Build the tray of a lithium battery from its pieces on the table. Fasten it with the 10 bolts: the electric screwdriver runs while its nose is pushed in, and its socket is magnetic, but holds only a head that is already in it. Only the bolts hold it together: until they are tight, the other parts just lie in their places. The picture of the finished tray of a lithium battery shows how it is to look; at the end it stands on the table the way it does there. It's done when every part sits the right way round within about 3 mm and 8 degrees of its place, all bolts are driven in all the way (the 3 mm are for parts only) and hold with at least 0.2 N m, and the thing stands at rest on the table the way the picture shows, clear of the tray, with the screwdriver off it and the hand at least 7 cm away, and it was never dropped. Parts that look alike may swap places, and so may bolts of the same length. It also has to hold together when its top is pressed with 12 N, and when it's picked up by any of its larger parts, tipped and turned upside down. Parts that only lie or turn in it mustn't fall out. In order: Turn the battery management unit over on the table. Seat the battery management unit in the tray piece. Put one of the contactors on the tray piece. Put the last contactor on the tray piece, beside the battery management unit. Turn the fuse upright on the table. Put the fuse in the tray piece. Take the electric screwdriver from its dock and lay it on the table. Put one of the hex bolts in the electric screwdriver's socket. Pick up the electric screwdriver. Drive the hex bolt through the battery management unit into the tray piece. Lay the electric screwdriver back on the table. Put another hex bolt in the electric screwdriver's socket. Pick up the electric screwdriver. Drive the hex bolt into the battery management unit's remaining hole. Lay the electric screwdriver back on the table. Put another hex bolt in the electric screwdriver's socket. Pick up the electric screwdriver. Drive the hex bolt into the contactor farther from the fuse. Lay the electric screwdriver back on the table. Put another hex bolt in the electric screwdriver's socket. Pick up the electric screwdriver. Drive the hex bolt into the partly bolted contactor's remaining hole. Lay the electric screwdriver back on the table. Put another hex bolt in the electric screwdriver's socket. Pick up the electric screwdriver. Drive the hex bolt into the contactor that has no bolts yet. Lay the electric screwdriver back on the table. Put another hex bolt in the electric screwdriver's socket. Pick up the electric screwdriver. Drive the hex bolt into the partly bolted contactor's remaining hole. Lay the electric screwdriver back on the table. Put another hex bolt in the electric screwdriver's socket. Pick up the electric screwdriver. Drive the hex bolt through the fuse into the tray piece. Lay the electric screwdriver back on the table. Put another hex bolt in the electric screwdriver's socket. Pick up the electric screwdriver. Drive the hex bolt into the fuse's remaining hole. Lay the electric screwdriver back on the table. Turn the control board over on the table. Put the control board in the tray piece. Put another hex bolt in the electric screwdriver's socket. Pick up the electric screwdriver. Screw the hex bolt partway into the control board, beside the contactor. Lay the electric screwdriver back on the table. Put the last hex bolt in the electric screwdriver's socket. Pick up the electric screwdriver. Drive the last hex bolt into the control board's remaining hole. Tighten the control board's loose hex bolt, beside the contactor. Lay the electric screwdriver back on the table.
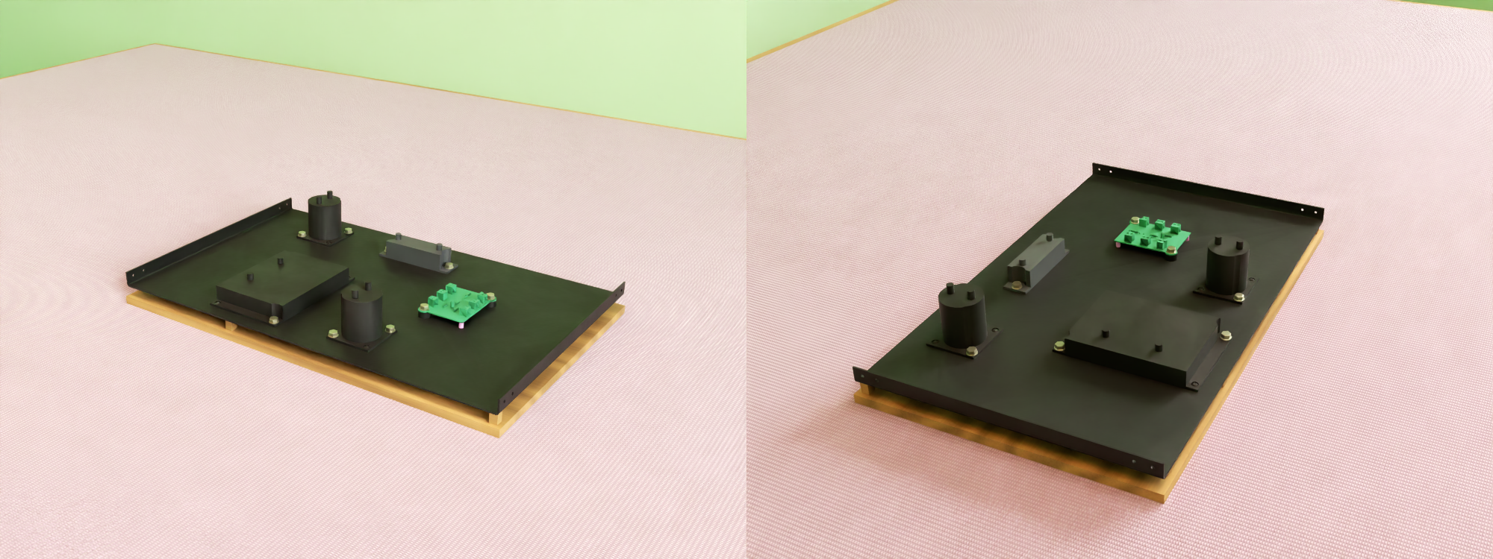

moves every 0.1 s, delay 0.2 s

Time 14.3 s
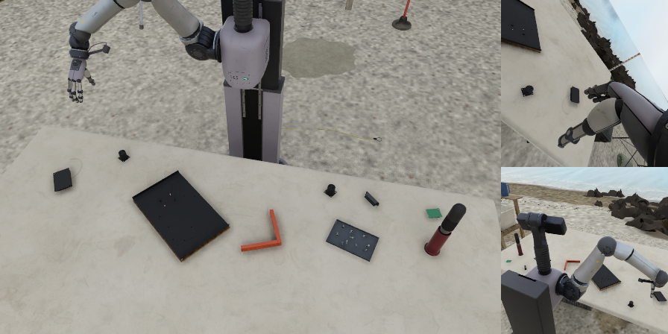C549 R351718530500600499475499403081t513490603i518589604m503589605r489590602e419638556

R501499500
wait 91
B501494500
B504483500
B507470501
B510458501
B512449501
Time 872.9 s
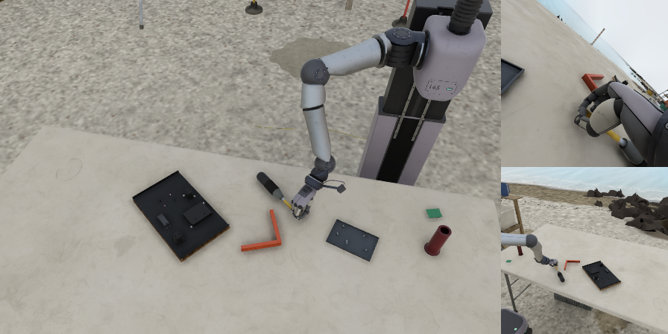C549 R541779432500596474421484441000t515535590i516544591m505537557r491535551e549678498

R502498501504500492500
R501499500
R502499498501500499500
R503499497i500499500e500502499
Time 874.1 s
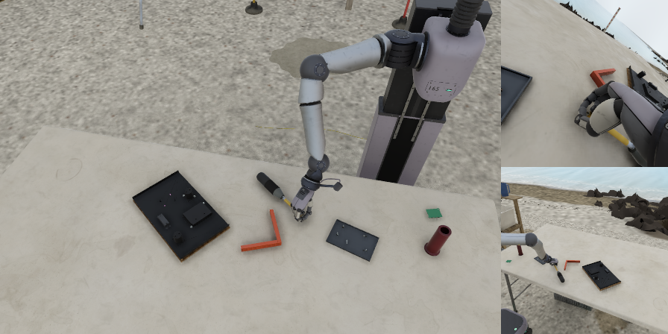C549 R543779430516596479420500440000t515535590i516544591m505537557r491535551e549676496

hold
hold
hold
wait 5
R502495498502500502500
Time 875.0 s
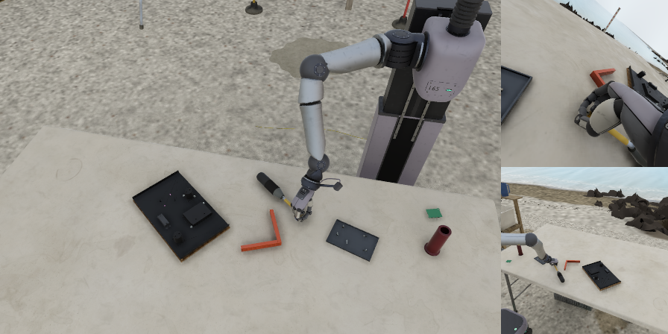C549 R544779431516596479420500440000t515535590i516544591m505537557r491535551e549676497

R503489496505500504500
R504482495508500506500
R504477497511500508500
R504472498513500510500
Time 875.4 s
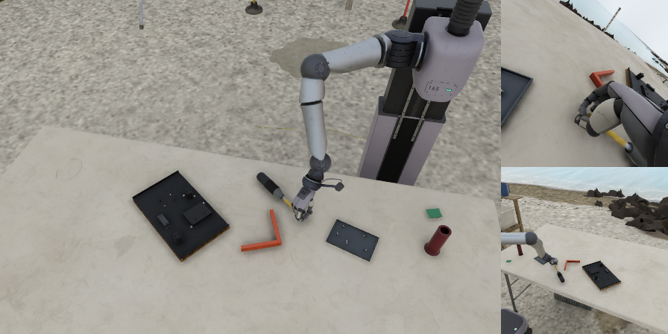C549 R544777430513597482420500440000t515535590i516544591m505537557r491535551e549675495

R503470499515500511500
R502476499512500509500
hold
hold
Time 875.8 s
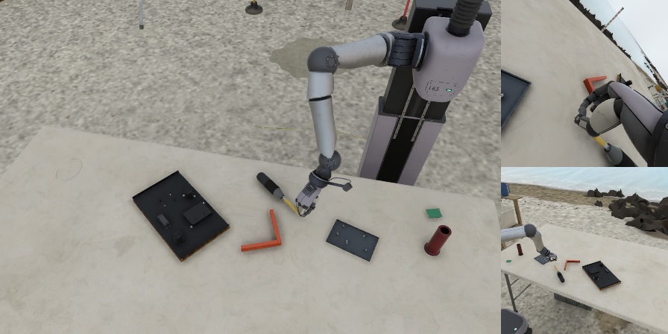C549 R545768429502600497420500440000t515535590i516544591m505537557r491535551e553664488

hold
hold
hold
hold
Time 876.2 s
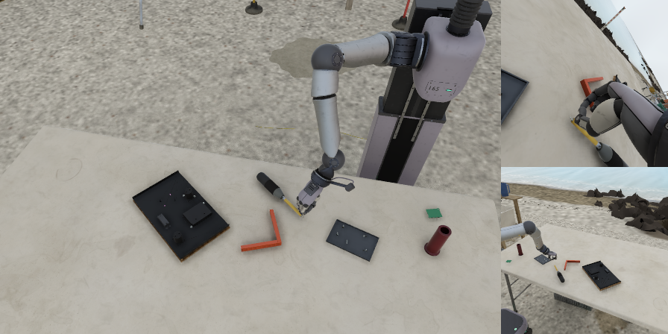C549 R545766429499600501420500440000t515535590i516544591m505537557r491535551e555660485

hold
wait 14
B499500500
B493497500
B481492500
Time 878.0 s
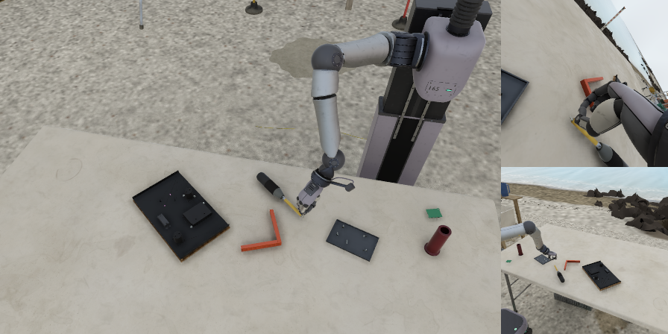C549 R545766429499600501420500440000t515535590i516544591m505537557r491535551e555660485

R501498503 B467487500
B456482500
B449479500
B446478500
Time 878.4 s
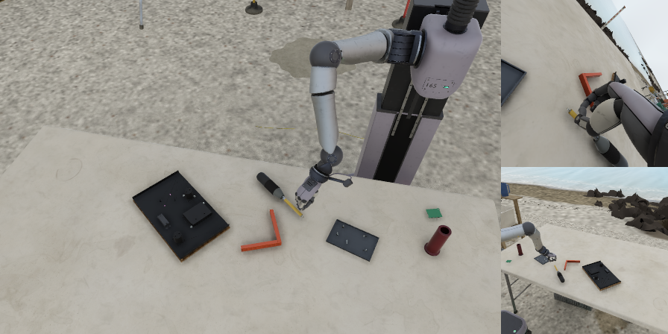C549 R543766440499600501420500440000t515535590i516544591m505537557r491535551e552660499

B448479500
B454482501
B463485500
B474490500
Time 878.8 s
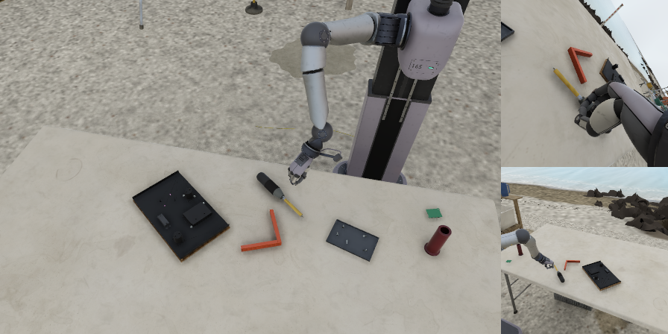C549 R539765465499600500420500440000t515535590i516544591m505537557r491535551e549660523

B488495500
hold
hold
hold
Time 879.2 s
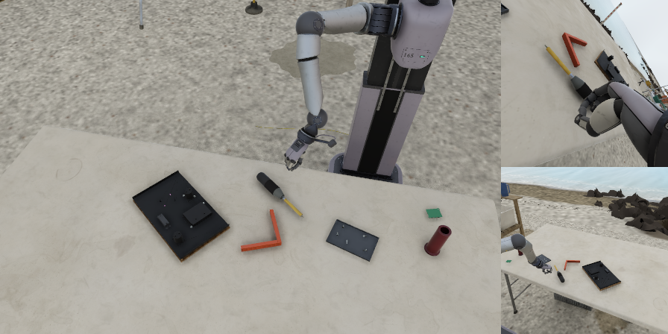C549 R538765476499600500420500440000t515535590i516544591m505537557r491535551e548660530

hold
hold
hold
hold
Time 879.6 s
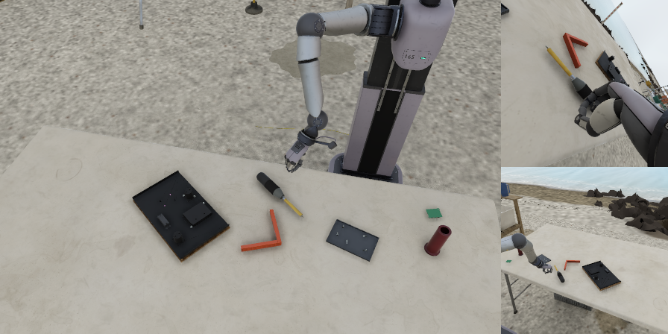C549 R538766474499600501420500440000t515535590i516544591m505537557r491535551e548660530

hold
hold
hold
hold
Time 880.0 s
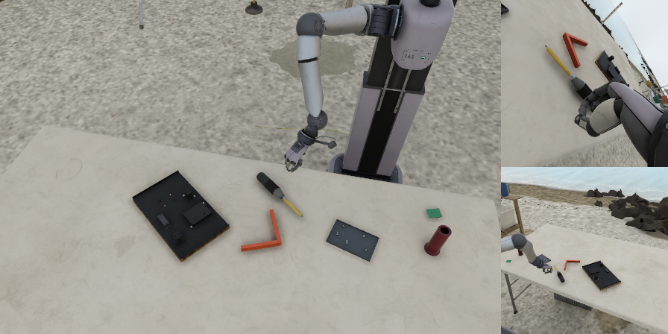C549 R538766474499600501420500440000t515535590i516544591m505537557r491535551e548660530

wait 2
R500499499
R490497494
R478496487
R469495482
R466494480
R463494479
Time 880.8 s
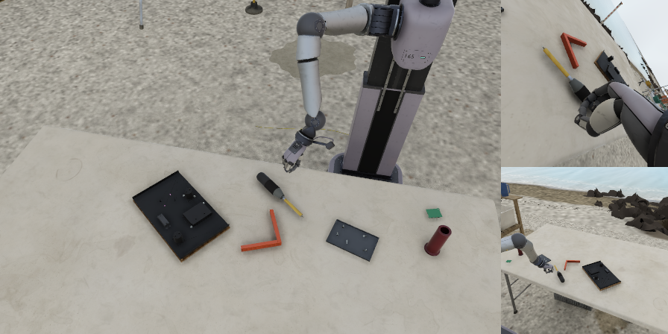C549 R533765472500600501420500440000t515535590i516544591m505537557r491535551e549660528

R463494479
R473495484
R486497491
R496498497
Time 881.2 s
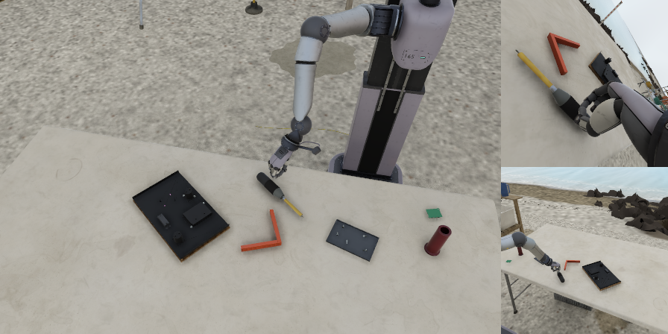C549 R522764466500600501420500440000t515535590i516544591m505537557r491535551e551661524

hold
hold
hold
hold
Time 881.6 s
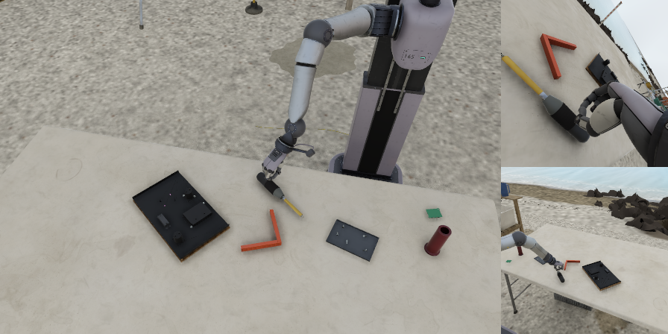C549 R518763463500600501420500440000t515535590i516544591m505537557r491535551e553662522

Rt500500501i500501502m500499501
Rt500492508i498511510m499499511r500498506
Rt498477515i497528515m498509532r500499526
Rt499464513i499538511m498534544r498521547
Rt497466506i503533503m498552535r497553545
